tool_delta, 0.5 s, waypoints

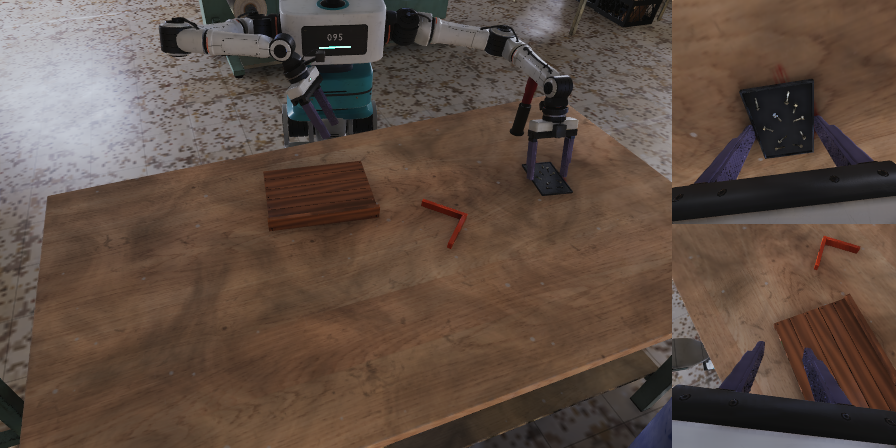R -17 785 1196, 48 86 -16, -33 0 -94, 62. L 649 915 1143, 5 93 -37, 99 0 14, 96. Base. Camera 1693, 0 70 71, 100 0 0

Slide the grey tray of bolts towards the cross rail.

R499500500500500500500 L550308473501499500490 B500500500
